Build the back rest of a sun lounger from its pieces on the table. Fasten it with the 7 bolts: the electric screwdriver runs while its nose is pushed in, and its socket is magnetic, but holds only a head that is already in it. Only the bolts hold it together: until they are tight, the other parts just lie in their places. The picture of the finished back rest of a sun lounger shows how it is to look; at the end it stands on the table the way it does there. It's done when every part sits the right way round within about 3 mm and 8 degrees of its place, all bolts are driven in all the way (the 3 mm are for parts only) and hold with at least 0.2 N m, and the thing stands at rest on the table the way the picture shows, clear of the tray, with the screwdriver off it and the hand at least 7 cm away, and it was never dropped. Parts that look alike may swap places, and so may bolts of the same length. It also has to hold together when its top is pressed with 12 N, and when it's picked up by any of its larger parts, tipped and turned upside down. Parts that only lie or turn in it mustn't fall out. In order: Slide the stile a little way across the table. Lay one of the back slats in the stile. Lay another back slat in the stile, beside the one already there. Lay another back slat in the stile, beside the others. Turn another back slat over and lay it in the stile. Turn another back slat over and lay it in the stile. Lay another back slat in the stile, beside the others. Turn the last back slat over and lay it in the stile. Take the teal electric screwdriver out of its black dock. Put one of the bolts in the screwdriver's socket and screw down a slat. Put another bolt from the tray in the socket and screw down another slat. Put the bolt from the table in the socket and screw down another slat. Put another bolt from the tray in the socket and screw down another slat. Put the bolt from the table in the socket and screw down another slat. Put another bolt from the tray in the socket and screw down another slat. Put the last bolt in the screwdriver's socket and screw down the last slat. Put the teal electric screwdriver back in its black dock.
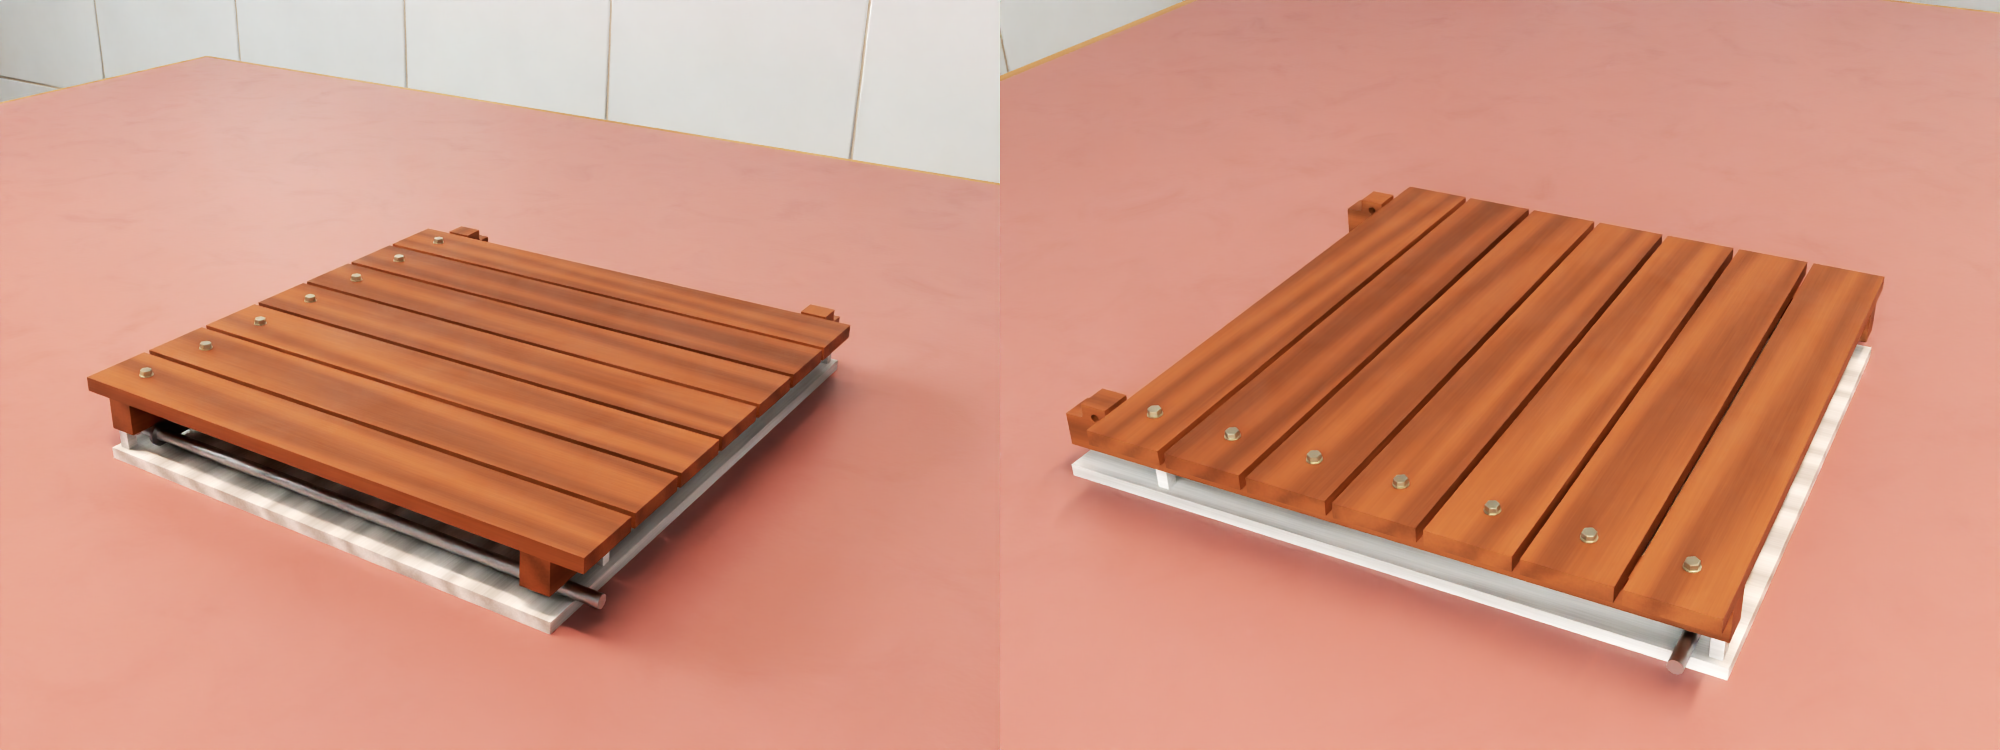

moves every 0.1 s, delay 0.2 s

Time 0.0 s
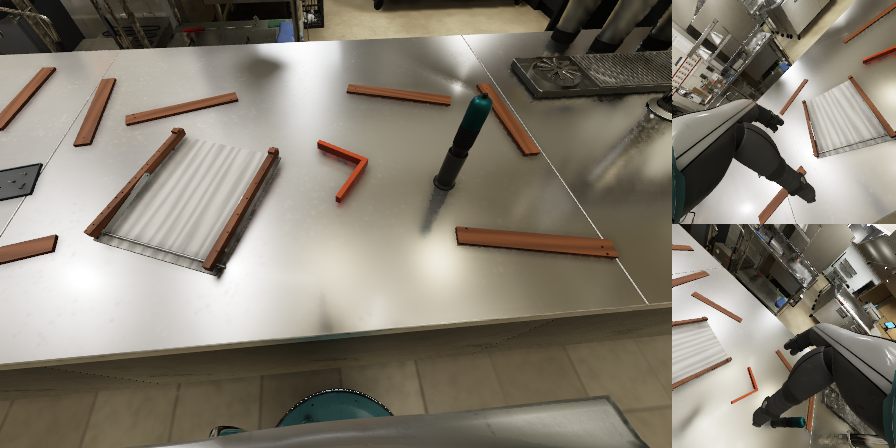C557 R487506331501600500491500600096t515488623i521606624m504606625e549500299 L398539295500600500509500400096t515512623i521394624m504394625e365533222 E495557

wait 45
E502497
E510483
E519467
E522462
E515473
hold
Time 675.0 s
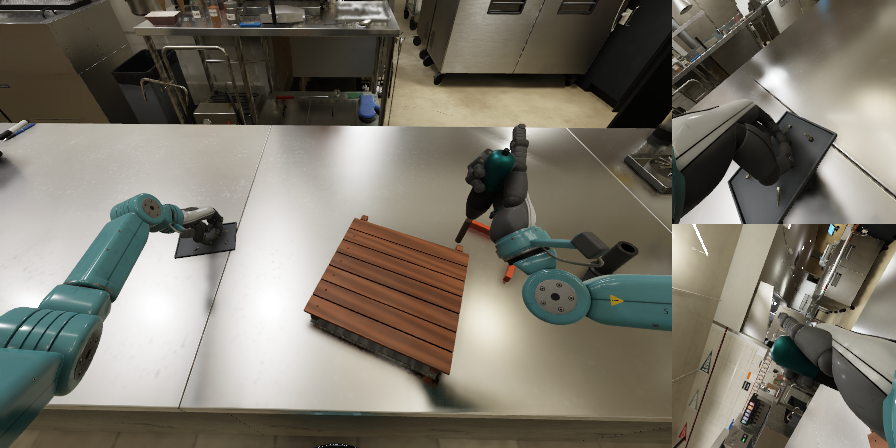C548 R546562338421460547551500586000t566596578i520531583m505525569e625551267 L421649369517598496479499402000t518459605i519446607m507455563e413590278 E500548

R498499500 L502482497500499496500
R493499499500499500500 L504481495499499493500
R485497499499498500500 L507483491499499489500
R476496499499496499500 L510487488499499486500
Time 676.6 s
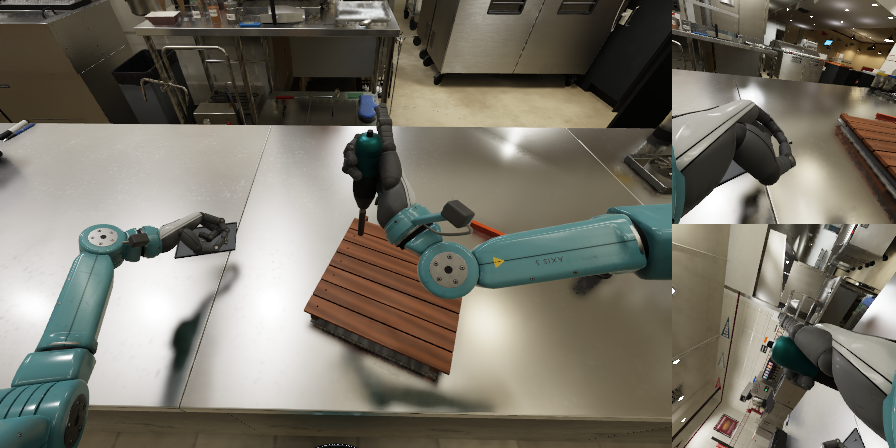C548 R497554334410461522523502597000t566596578i520531583m505525569e600554292 L439629350583556494490505401000t518459605i519447607m507455563e411602260 E500548

R459492497499492499500 L513494485498498482500i501506496
R457492497499492499500 L514495484498498482500
R454492497499492499500 L515494483498498481500
R453493497499492499500e462495510 L515494483498498480500
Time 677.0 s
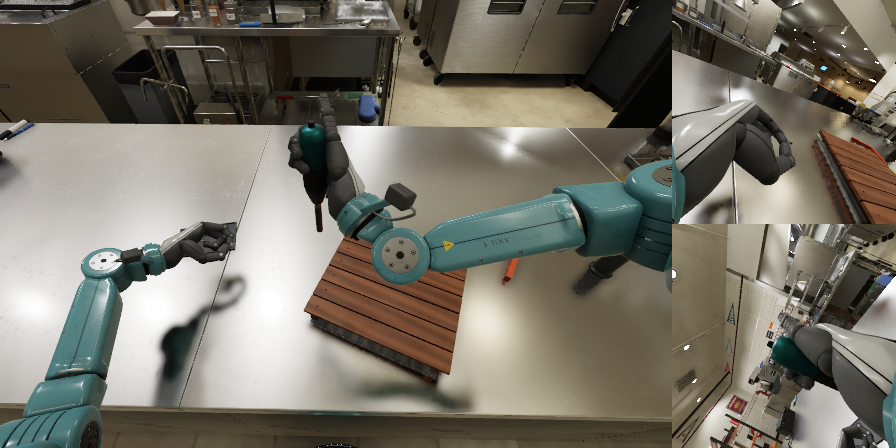C548 R480552333409462513513503599000t566596578i520531583m505525569e587553299 L445626344594535495494504400000t518459605i519446607m507455563e416607254 E500548

R454494498499492499500 L515494484498499481500
R458494498499493499500 L514495484498499482500e511506484
R462494498499493499500 L513495485498498483500e506505482
R464495497499494499500 L513495487499498485500e505504483
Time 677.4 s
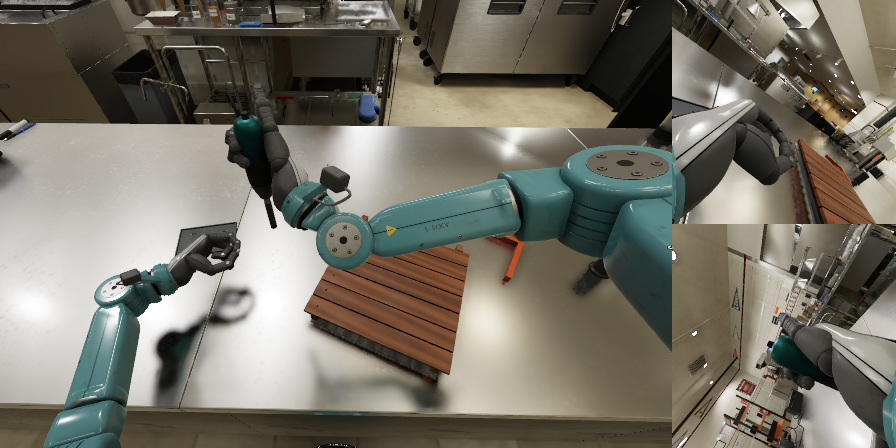C548 R458549331408462501499504600000t566596578i520531583m505525569e572552303 L452622336600504498497502400000t518459605i519447607m507455563e424612247 E500548

R471496498499495499500 L511496490499499488500
R480497499499497499500 L508497493499499491500e502502491
R490498500 L504499495500500495500
R496499500500499499500 L501500498500500498500
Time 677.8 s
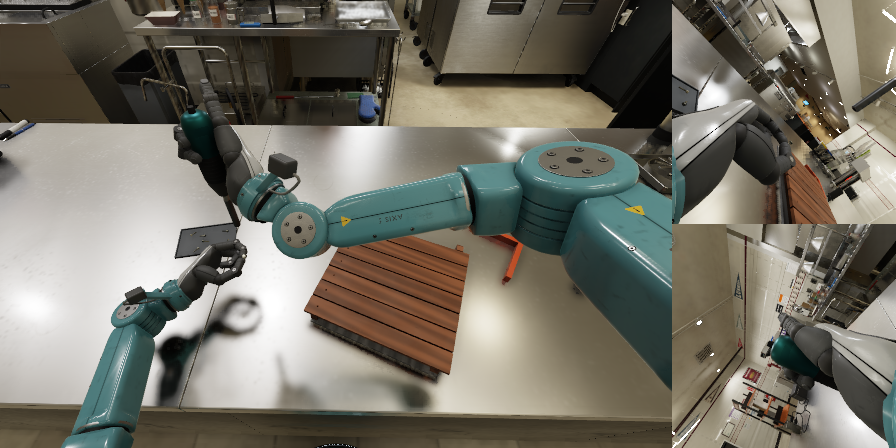C548 R445547330408462493491505599000t566596578i520531583m505525569e559551304 L457619332599486500500500400000t518459605i519447607m507455563e427613240 E500548

L500500500
hold
hold
hold
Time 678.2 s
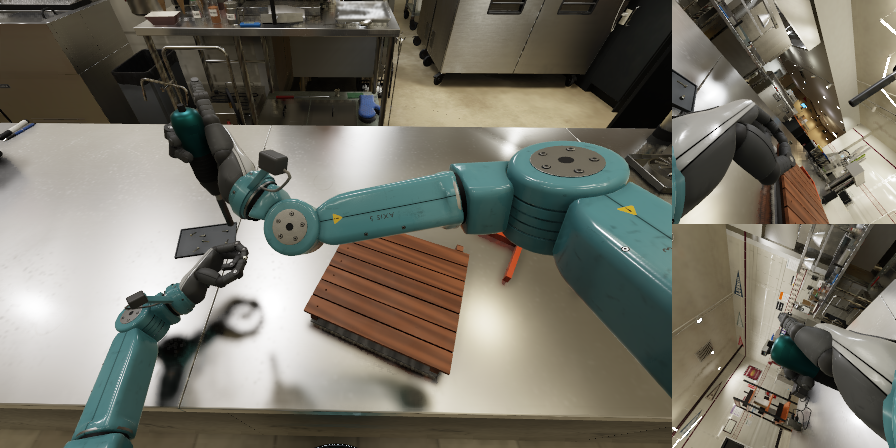C548 R443547330408462492489505599000t566596578i520531583m505525569e557551304 L457619331598481500500500400000t518459605i519447607m507455563e426614239 E500548

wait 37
R499500500
R499503500500501499500 L500500499500499500500
R499507500500502499500 L500500499500497500500e497501494
R500514501500502500500 L500501500500495501500
R500521501500503500500 L500500500501493501500e499501489
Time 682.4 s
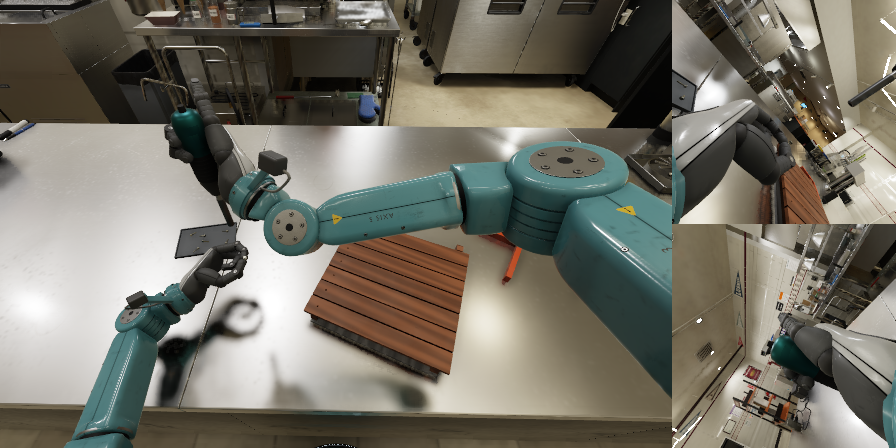C548 R443547330408462493490505599000t566596578i520531583m505525569e557552304 L457619331598481501501500400000t518459605i519447607m507455563e426614238 E500548

R500525502500504499500 L500500500501494500500
R499526502500505499500 L500500499500496500500e498500493
R499526502500504500500
R499523501500503500500
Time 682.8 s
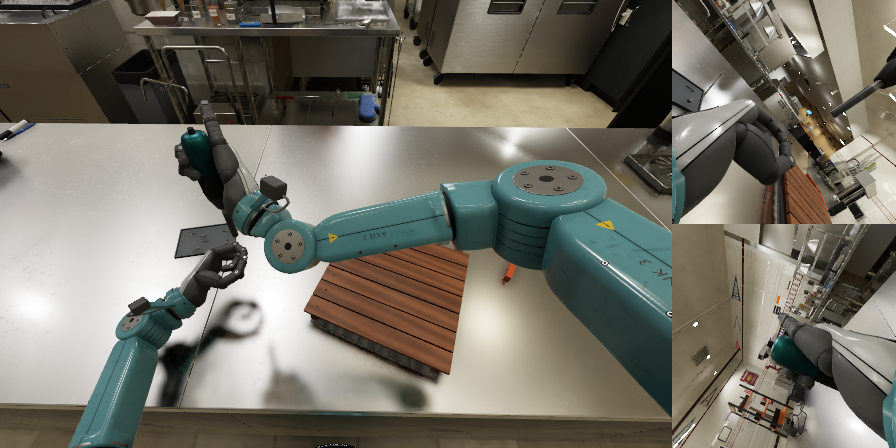C548 R443555331408462497494505600000t566596578i520531583m505525569e555557303 L457619331598482509509501400000t518459605i519447607m507455563e426614234 E500548

R500517500500503499500e494508497
R500512500
R499507500
R499504501e500507498
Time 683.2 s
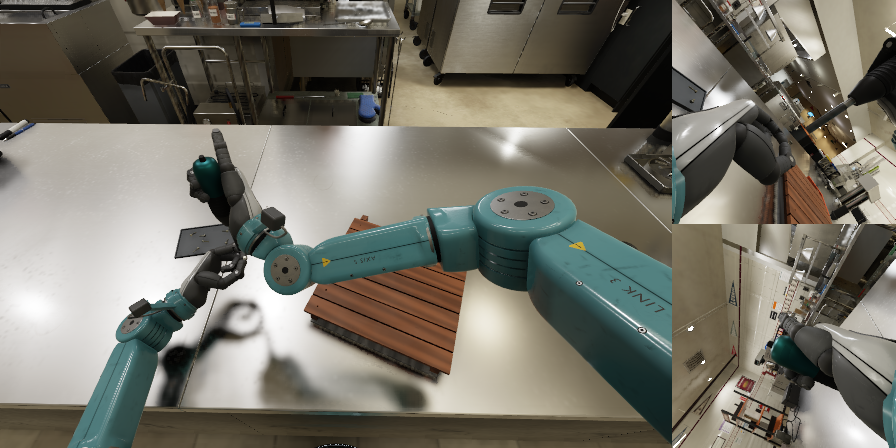C548 R442565331408462501499505600000t566596578i520531583m505525569e552563300 L457619331598482510511500401000t518459605i519447607m507455563e425614233 E500548

R500501500
hold
hold
hold
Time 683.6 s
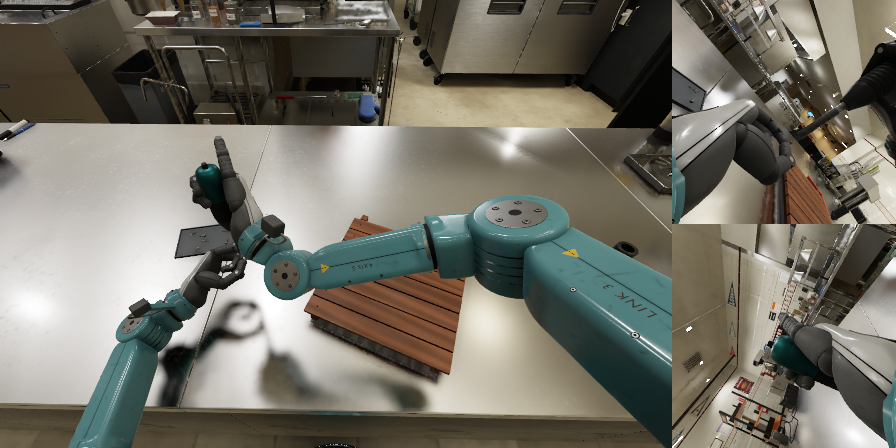C548 R442568332408462502500505600000t566596578i520531583m505525569e552566300 L457619331598482510511500401000t518459605i519447607m507455563e425614233 E500548

hold
hold
hold
hold
hold
hold
hold
hold
hold
hold
hold
hold
Li501507496
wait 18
R500500500
R500501500
R500502500
hold
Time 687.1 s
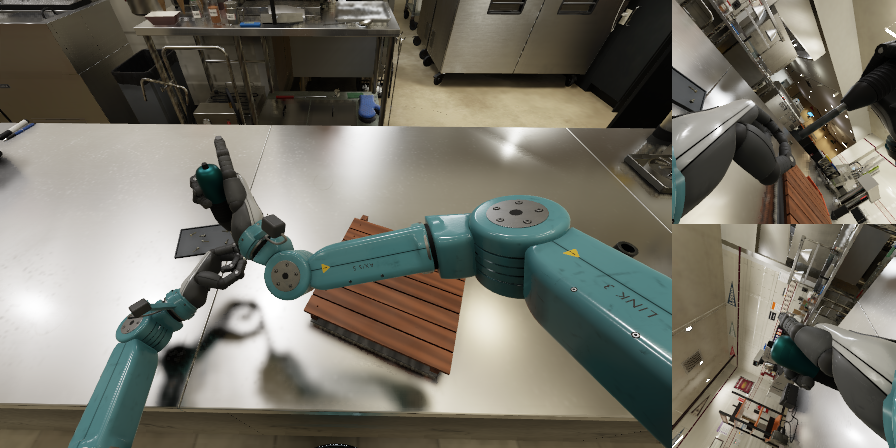C548 R442568331408462502500505600000t566596578i520531583m505525569e552566300 L457619331598482510511500401000t518459605i519447607m507455563e425614233 E500548

hold
R500500500
R500501500
hold
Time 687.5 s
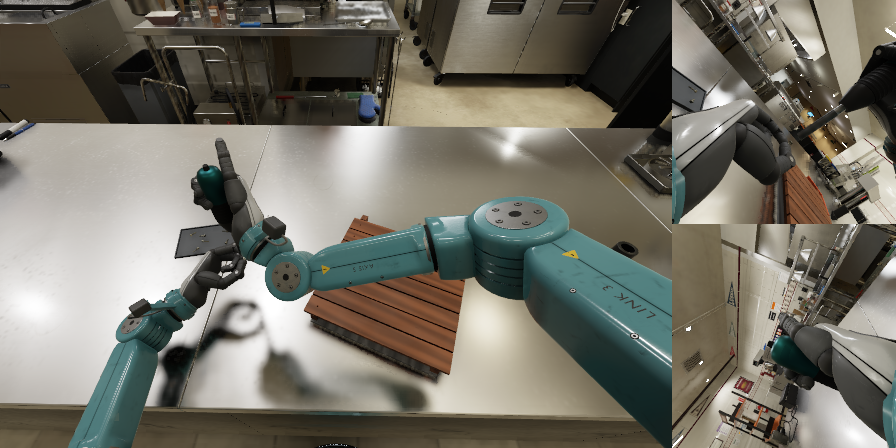C548 R442568331407462502500505600000t566596578i520531583m505525569e552566300 L457619331598482510511500401000t518459605i519447607m507455563e425614233 E500548

R499500500
R499500500
R500501500
R500501500
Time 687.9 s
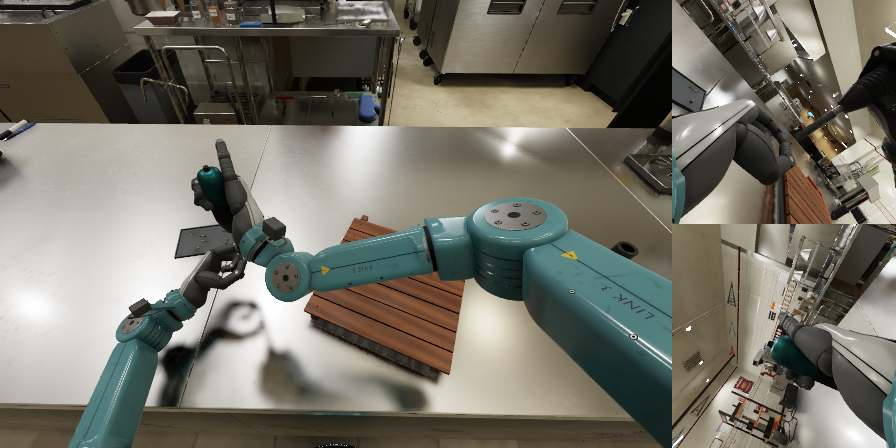C548 R442569332408462502500505600000t566596578i520531583m505525569e552567299 L457619331598482510511500401000t518459605i519447607m507455563e425614233 E500548

hold
R500500500
R500501500
R500501500
R500501500
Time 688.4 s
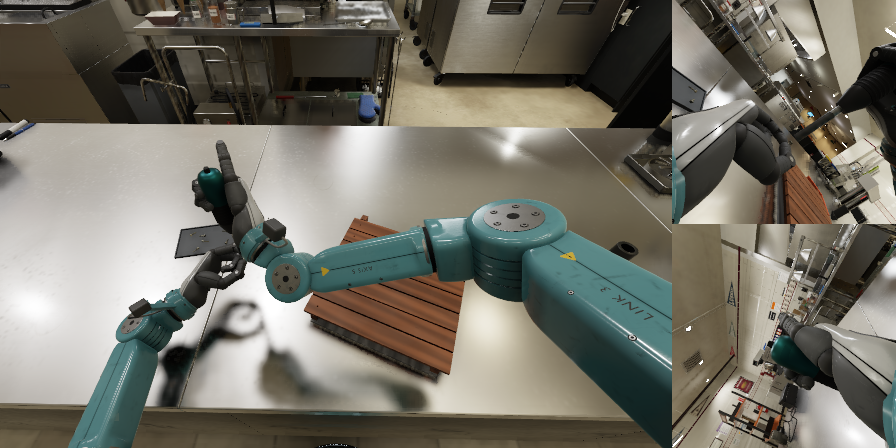C548 R442569332408462502500505600000t566596578i520531583m505525569e552567299 L457619331598482510511500401000t518459605i519447607m507455563e425614233 E500548

hold
hold
hold
hold
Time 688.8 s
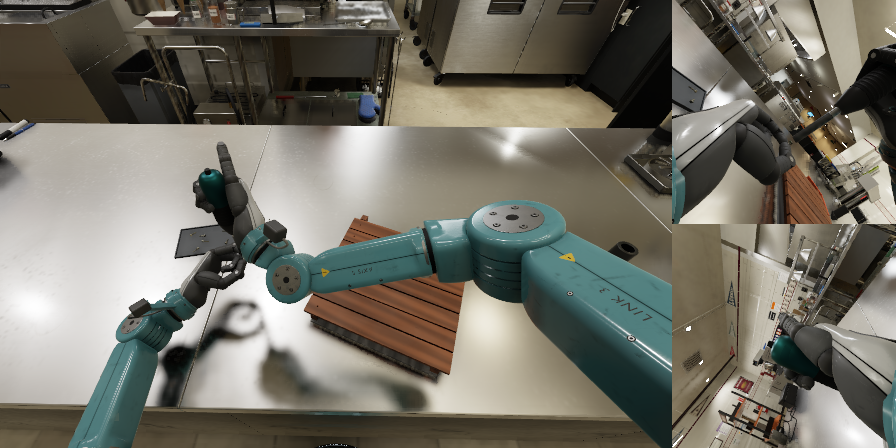C548 R442570332407462502500505600000t566596578i520531583m505525569e552567299 L457619331598482510511500401000t518459605i519447607m507455563e425614233 E500548

hold
Re508535484
hold
Ri501500488
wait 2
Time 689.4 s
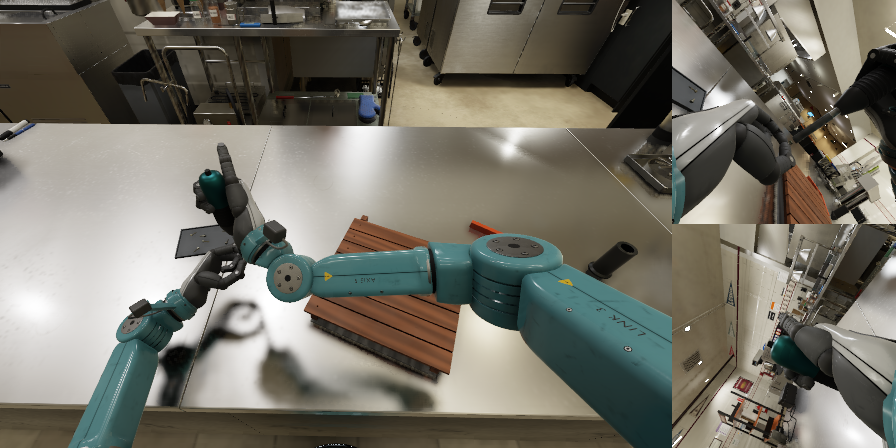C548 R442570332407462502500505600000t566596578i520531583m505525569e554577295 L457619331598482510511500401000t518459605i519447607m507455563e425614234 E500548

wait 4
R500500500
R500501500 Lt500495497
hold
hold
R500500499
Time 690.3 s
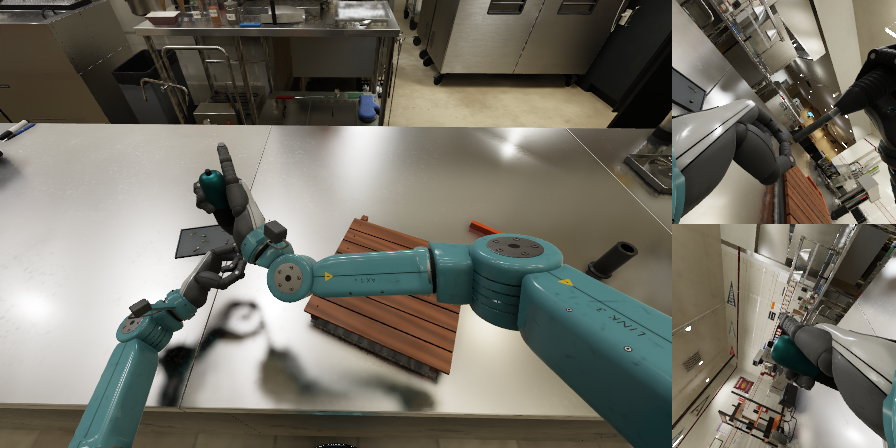C548 R442571332407462502500505600000t566596578i520531583m505525569e554577295 L457619331598482510511500401000t518459605i519447607m507455563e425614234 E500548

hold
R500501500
hold
hold
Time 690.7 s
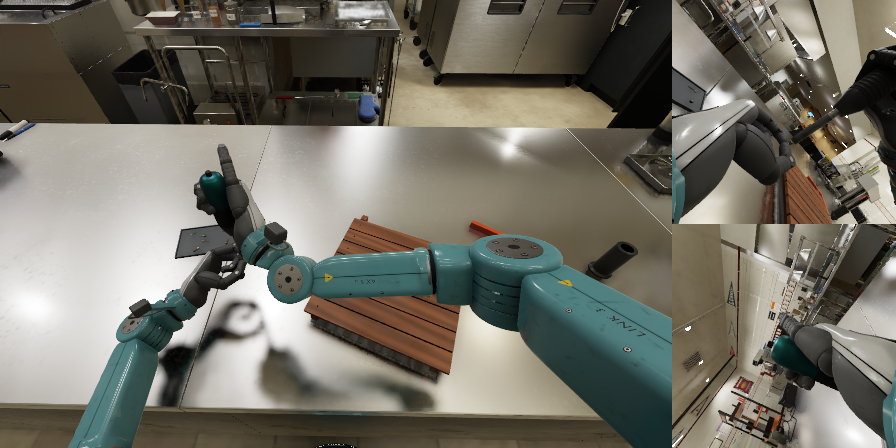C548 R442571332407462502500505600000t566596578i520531583m505525569e554577295 L457619331598482510511500401000t518459605i519447607m507455563e425614234 E500548

R499500499
hold
R500501500
hold
hold
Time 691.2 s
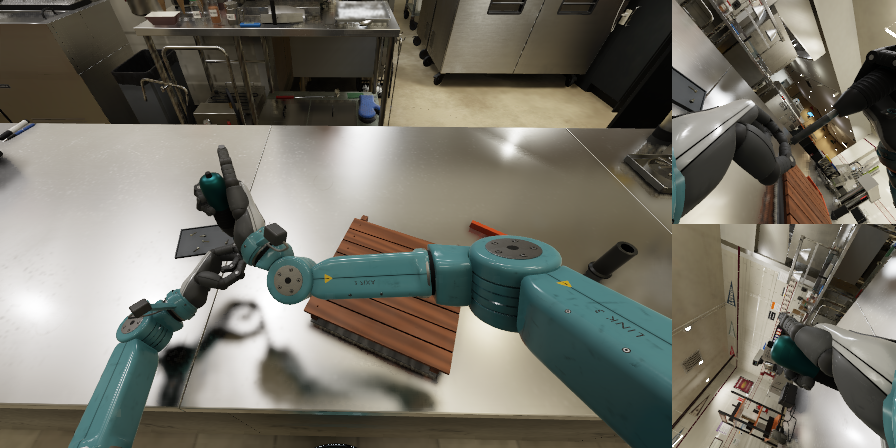C548 R442571331407462502500505600000t566596578i520531583m505525569e554577295 L457619331598482510511500401000t518459605i519447607m507455563e425614234 E500548

R500500500
R500501500
hold
hold
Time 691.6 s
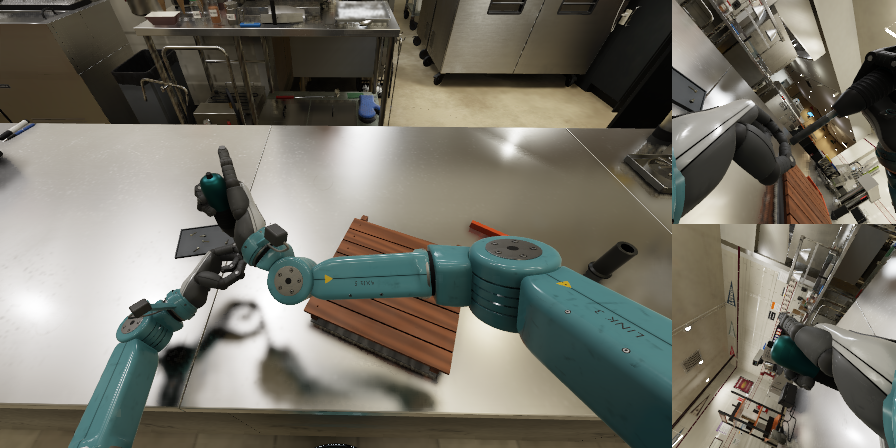C548 R442572332407462502500505600000t566596578i520531583m505525569e554577295 L457619331598482510511500401000t518459605i519447607m507455563e425614234 E500548

R500500500
R500501500
hold
L500499500
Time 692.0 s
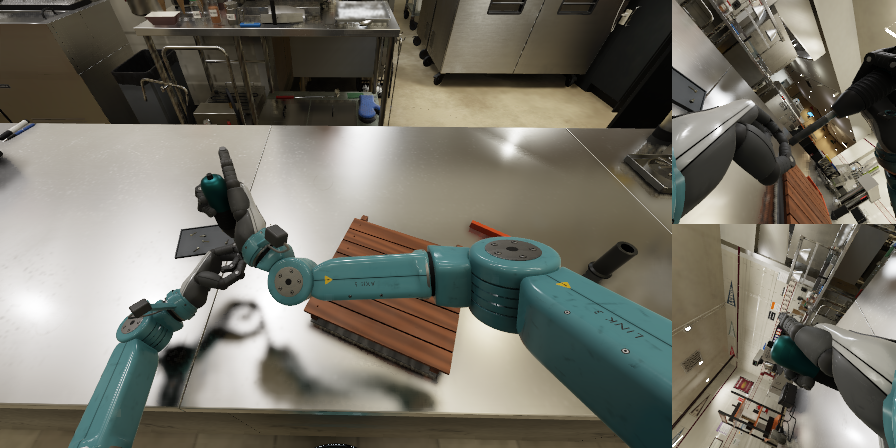C548 R442572332408462502500505600000t566596578i520531583m505525569e554577295 L457619331598482510511500401000t518459605i519447607m507455563e425614234 E500548

R500501499
hold
hold
hold
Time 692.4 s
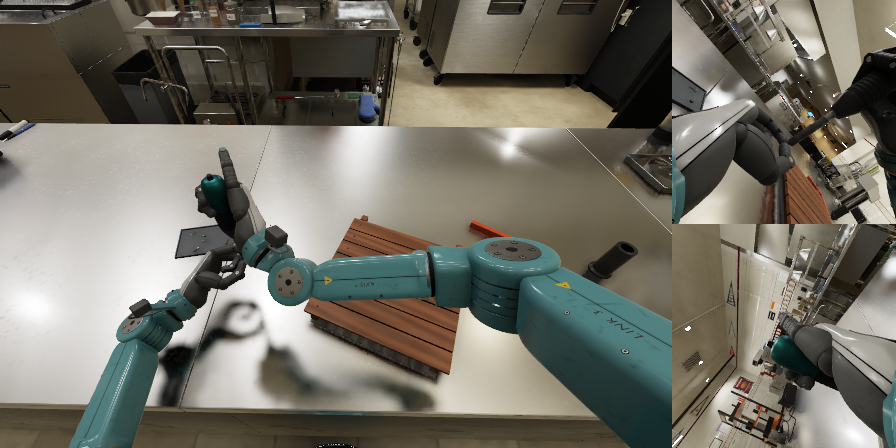C548 R442573331407462502500505600000t566596578i520531583m505525569e554577294 L457619331598482510511500401000t517459605i519447607m507455563e425614233 E500548

hold
hold
Lt502494497
hold
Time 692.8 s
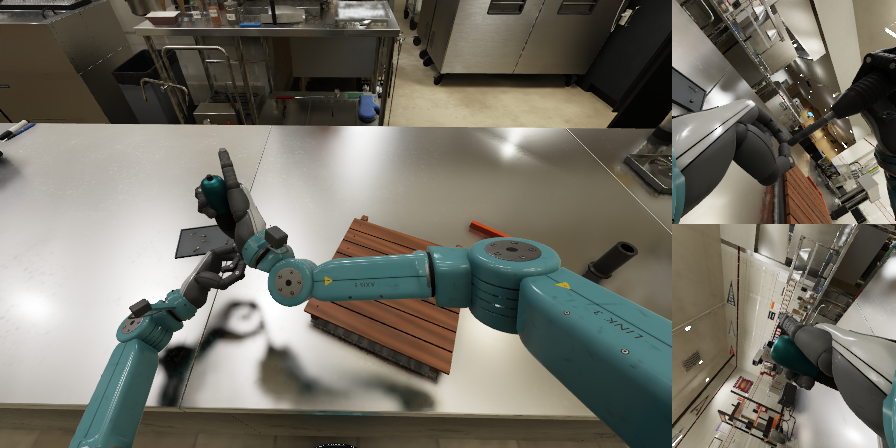C548 R442573331407462502500505600000t566596578i520531583m505525569e554578294 L457619331598482510511500401000t517459605i519447607m507455563e425614234 E500548

hold
hold
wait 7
Re501543471
hold
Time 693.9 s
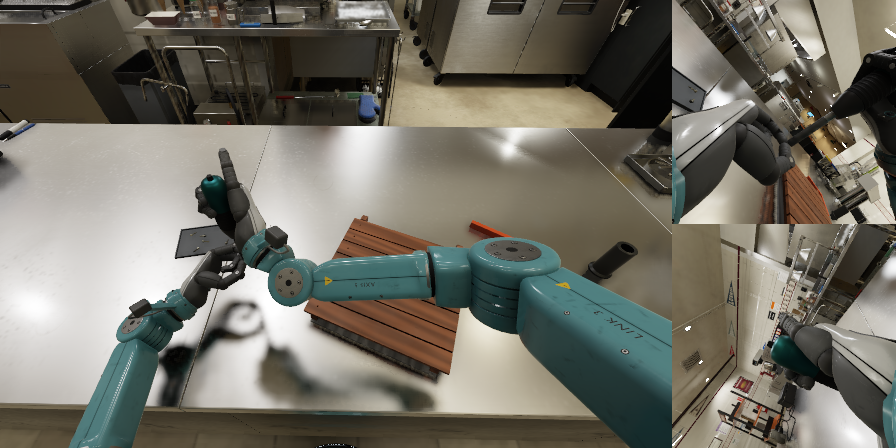C548 R442573331407462502500505600000t566596578i520531583m505525569e554578294 L457619331598482510511500401000t517459605i519447607m507455563e425614234 E500548

hold
hold
hold
hold
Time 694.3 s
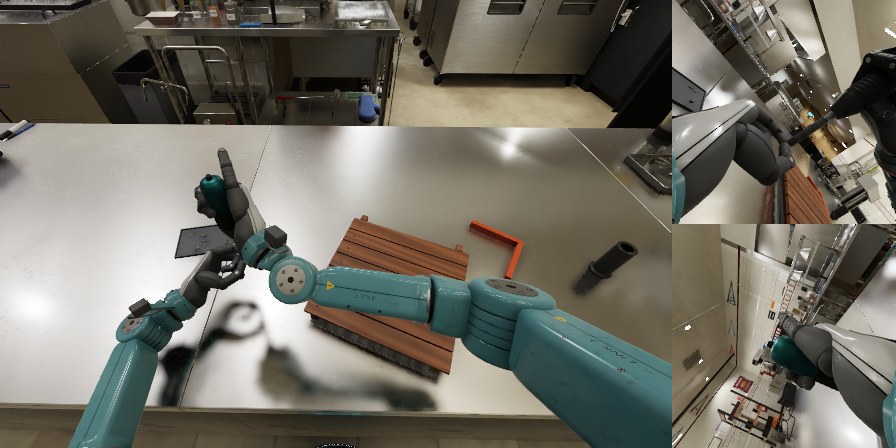C548 R442572331407463502500505600000t566596578i520531583m505525568e554588287 L457619331598482510511500401000t517459606i519447607m507455563e425614233 E500548

hold
hold
hold
hold
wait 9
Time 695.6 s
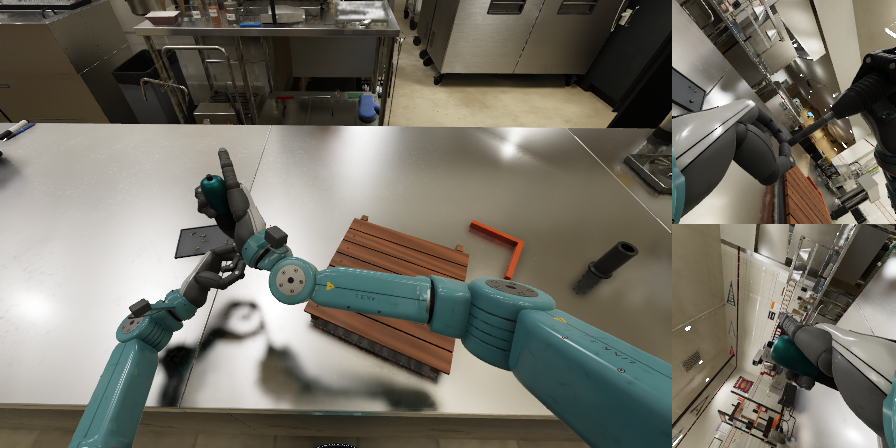C548 R442573331407462502500505600000t566596578i520531583m505525568e554588287 L457619331598482510511500401000t517459606i519447607m507455563e425614233 E500548

hold
hold
hold
hold
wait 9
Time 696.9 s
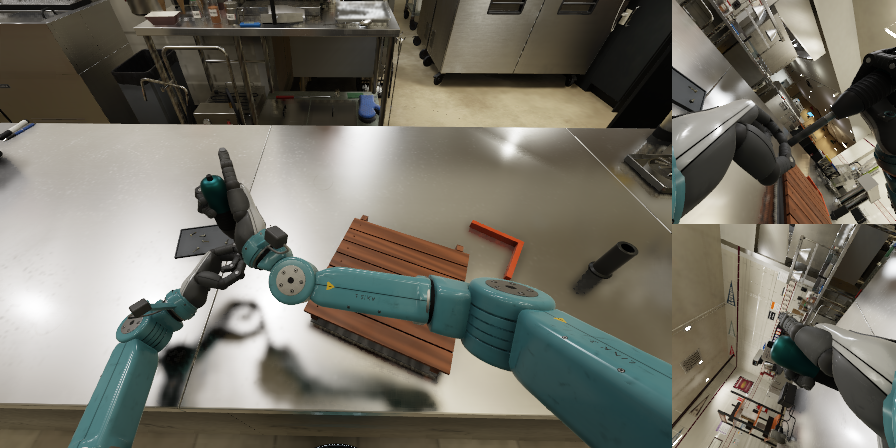C548 R442573331407462502500505600000t566596578i520531583m505525568e554588287 L457619331598482510511500401000t517459606i519447607m507455563e425614233 E500548

hold
hold
hold
hold
hold
Lt502494497
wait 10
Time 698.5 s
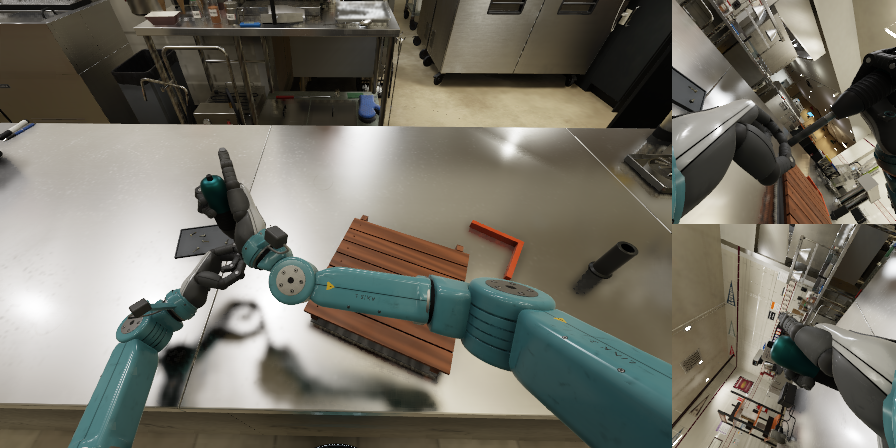C548 R442573331407462502500505600000t566596578i520531583m505525568e554588287 L457619331598482510511500401000t517459606i519447607m507455563e425614233 E500548

hold
hold
hold
hold
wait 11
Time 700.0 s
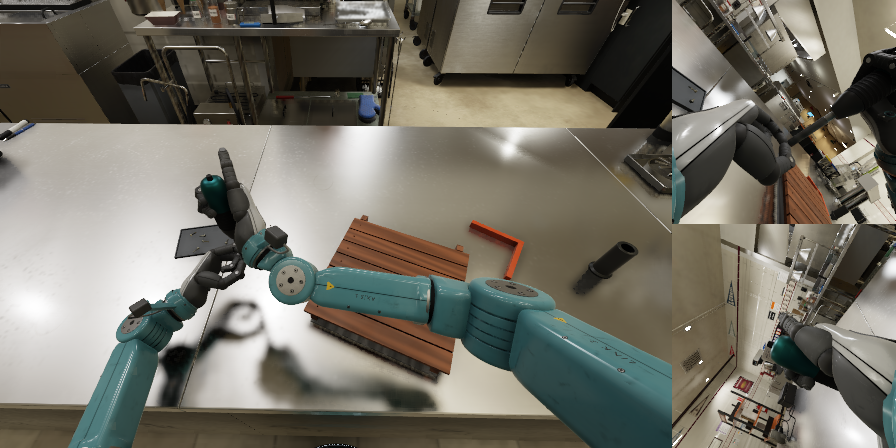C548 R442573331407462502500505600000t566596578i520531583m505525568e554588287 L457619331598482510511500401000t517459606i519447607m507455563e425614233 E500548

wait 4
L500500500t502495498i501506496
Lt501498499i501503498
Lt500501500i500499500
hold
Lt500502500i500498500
Lt500503500i499497500
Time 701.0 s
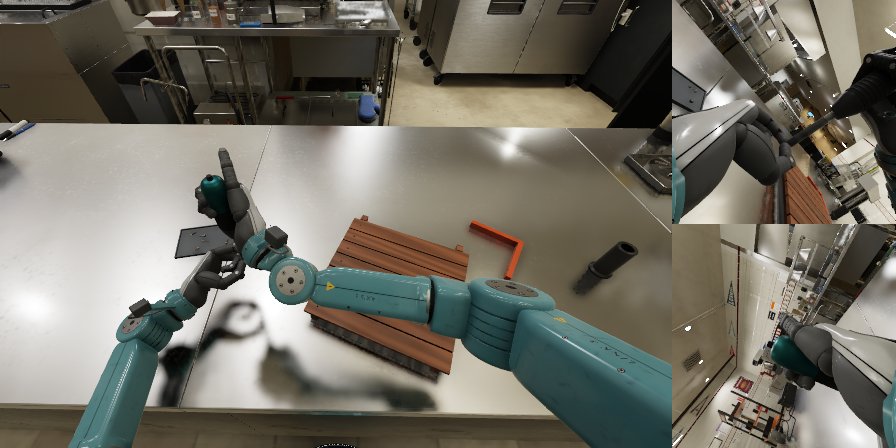C548 R442573331407462502500505600000t566596578i520531583m505525568e554588287 L457619331598482510511500401000t518460606i519447607m507455563e425614233 E500548

Lt500505501i499495500
Lt501509501i499492500m500501505
Lm500502507
Lt500505500m500502507
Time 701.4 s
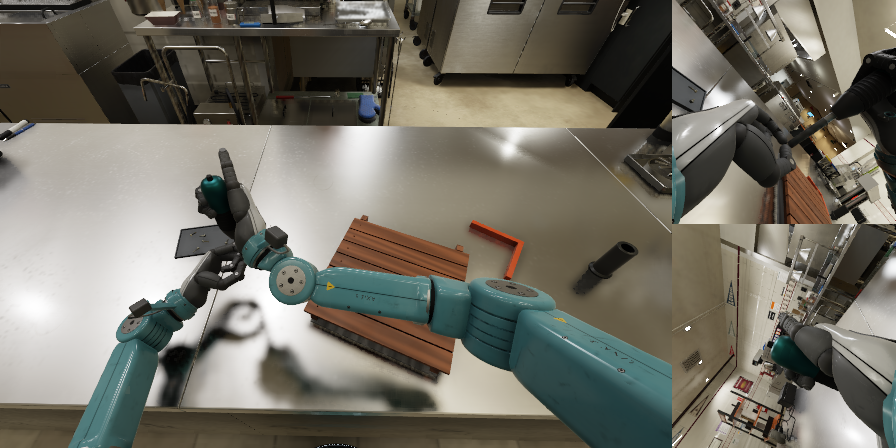C548 R442573331407462502500505600000t566596578i520530583m505525568e554588287 L457619331598482510511500401000t517463606i519443607m507455563e425614233 E500548

Lt500501500m500500506
Lm500499504
Lm500499503
R500498500
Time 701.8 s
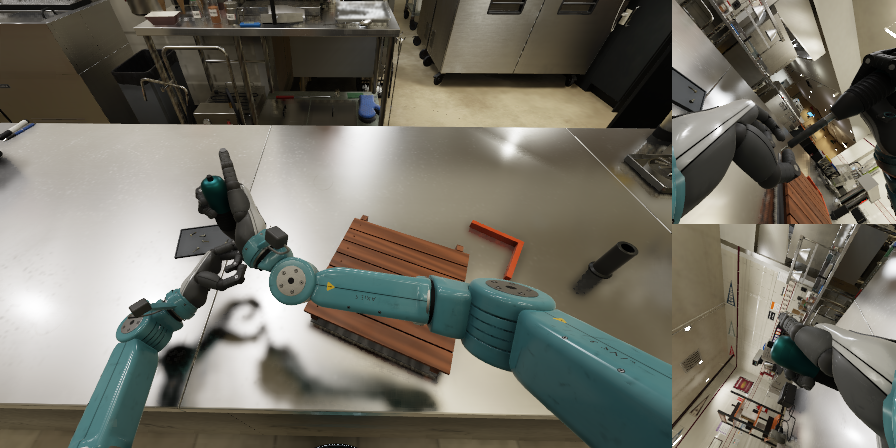C548 R442573331407462502500505600000t566597578i520530583m505525568e554588287 L457619331598482510511500401008t518470606i518437607m507458571e425614233 E500548

R500497500 L499500499e495499499
R500495500 L496501499
R500493500 L491502498
R502491501 L487501499
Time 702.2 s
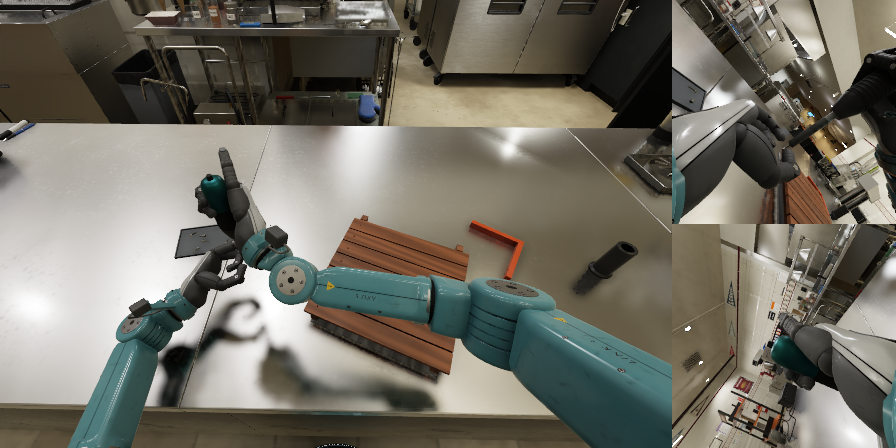C548 R442572331407462502500505600000t566597578i520530583m505525568e554588287 L457619331598482510511500401008t518470606i518437607m507457574e425614233 E500548

R503489503 L486499500500500501500
R508491506500499500500 L491494505500499503500
R515496510 L500488510499498505500
R525503516500498500500 L513481516498497507500
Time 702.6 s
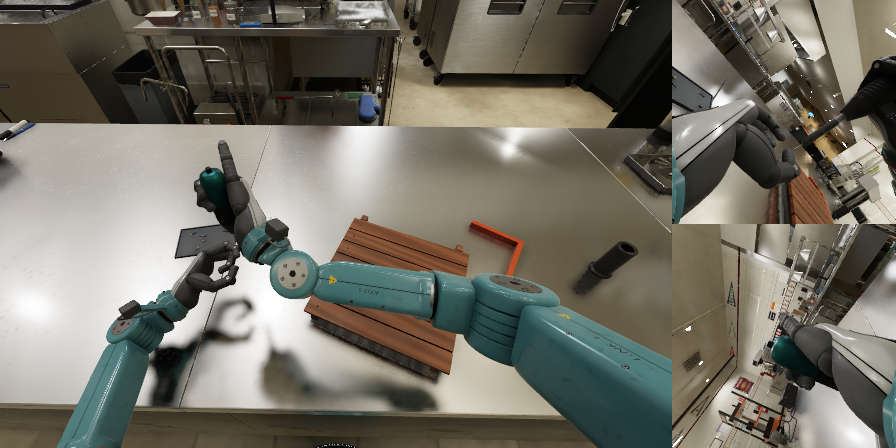C548 R443569332407462502500505600000t566597578i520530583m505525568e555587288 L453619331598482510511500401008t518470606i518437607m507457574e422613234 E500548

R533508522500497500500 L525477520498496509500
R537512525500497500500 L532478523498495511500
R538513526500497500500 L536483525497495512500
R537513525e525485507 L537490526497495512500
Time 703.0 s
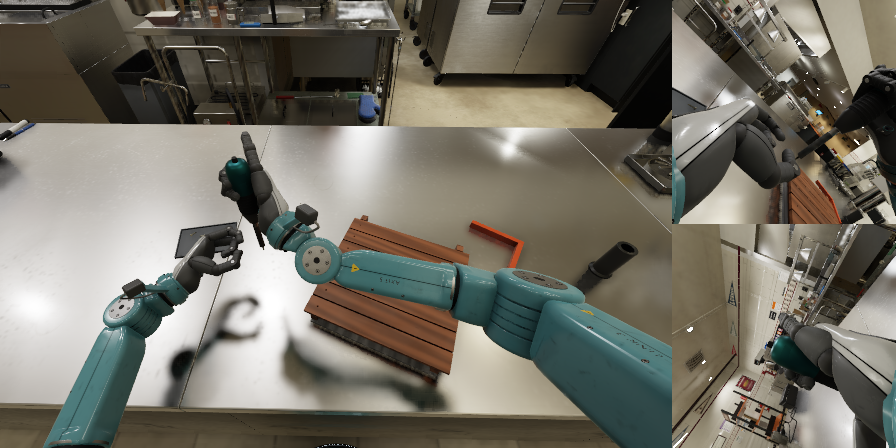C548 R451569337408461500498505600000t566597578i520530583m505525568e563586289 L455614336599491514514499401008t518470606i518437607m507457574e420612235 E500548

R536512525500497499500 L537496527497495513500
R537512525500497500500 L536503526498495512500
R540512527499497500500 L534509524498495511500e518500524
R541512527499497500500 L533516522497495511500
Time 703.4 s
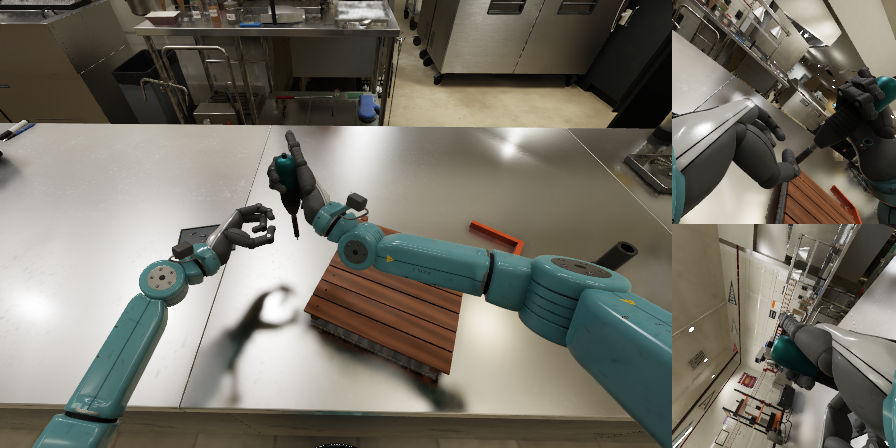C548 R469575349408461496493505600000t566597578i520530583m505525568e574581292 L473609348597511521521498402008t518470606i518437607m507457574e418611244 E500548

R540511526499497500500 L532520522497495511500e527500521
R538511525500497500500 L529523521498496510500e521496521
R536511526500497500500 L524522518498497509500e519495519
R533510524499497500500 L518518514498497507500
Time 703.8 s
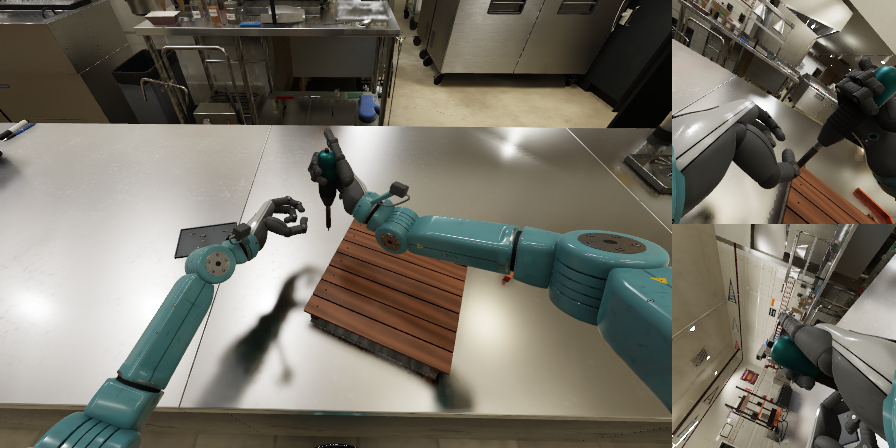C548 R486580359409460492489506599000t566597578i520530583m505525568e579573295 L487615358593527527528499404008t518470606i518437607m507457574e427610253 E500548

R531509520499498500500 L512513509499498505500
R523507515 L506508504
R514504510500499499500
R506502505
